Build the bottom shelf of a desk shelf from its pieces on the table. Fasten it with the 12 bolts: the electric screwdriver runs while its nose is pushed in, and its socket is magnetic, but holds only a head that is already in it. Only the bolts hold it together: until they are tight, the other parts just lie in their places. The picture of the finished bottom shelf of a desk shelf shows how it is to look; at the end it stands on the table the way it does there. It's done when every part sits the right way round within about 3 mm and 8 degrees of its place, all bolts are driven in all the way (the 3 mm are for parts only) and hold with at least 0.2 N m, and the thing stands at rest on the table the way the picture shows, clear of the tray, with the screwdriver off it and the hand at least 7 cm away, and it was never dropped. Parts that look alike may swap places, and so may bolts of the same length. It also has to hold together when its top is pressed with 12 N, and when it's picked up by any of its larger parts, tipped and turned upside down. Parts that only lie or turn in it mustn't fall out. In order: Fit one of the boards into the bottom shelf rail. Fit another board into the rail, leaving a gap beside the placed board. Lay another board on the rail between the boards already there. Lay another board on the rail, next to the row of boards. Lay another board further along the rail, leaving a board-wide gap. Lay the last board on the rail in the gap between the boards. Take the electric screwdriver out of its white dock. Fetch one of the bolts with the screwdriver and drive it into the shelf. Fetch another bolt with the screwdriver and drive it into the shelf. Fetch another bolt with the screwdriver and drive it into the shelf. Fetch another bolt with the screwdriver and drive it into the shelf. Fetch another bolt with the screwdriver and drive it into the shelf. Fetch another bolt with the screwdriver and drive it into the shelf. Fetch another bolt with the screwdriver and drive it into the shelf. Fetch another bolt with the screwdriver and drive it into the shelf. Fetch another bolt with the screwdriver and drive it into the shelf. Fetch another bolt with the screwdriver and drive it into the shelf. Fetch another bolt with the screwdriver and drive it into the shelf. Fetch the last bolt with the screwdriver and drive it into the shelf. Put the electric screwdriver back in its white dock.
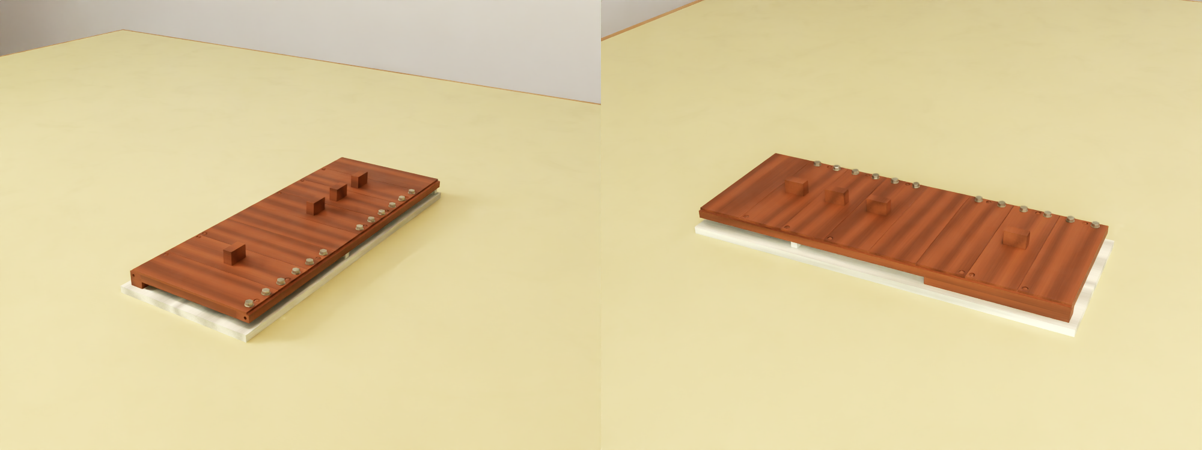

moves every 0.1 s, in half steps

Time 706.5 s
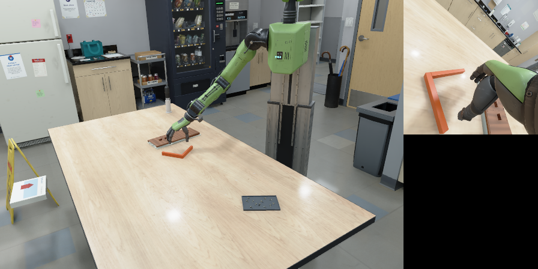C523 R461675648489599509405492471083t515498624i521596626m504596625r488597622e527612712

R541492468499462506500
R544490468499464506500
R545490470498464507500
R548488470498464507500
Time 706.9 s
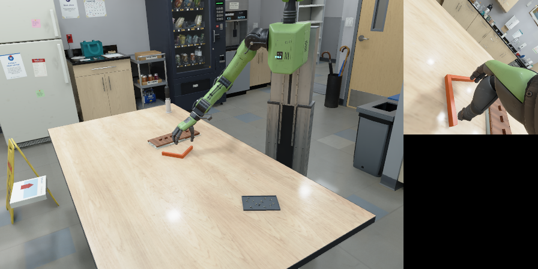C523 R469673642482598505416487447083t515498624i521596626m504596625r488597622e531612717

R549486472496464508500
R552484472495464509500
R553484474496464511500
R555482473496464511500
